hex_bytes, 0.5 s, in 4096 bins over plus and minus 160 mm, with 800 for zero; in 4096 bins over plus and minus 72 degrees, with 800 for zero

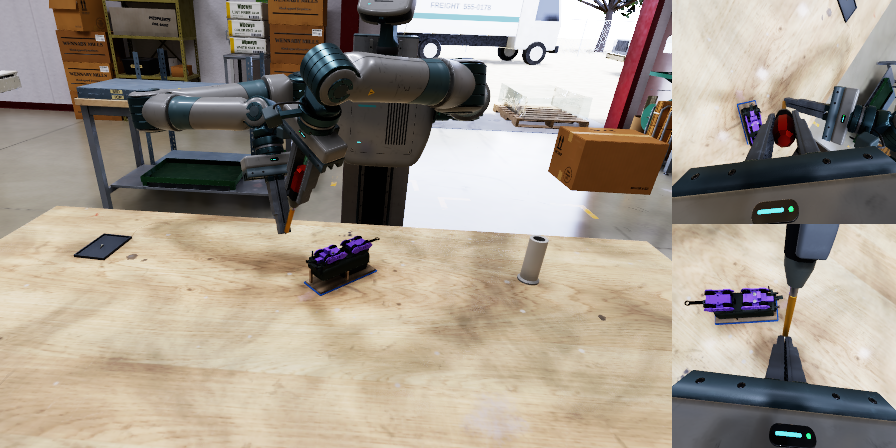R -102 422 840, 21 88 -42, -89 0 -45, 2. L -65 300 767, -22 88 42, -61 -46 65, 30. Base. Camera 527, 2 44 90, 100 -4 0

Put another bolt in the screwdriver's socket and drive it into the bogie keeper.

7DB7EF81F8047FE802DE9800800800800800800D76800800800
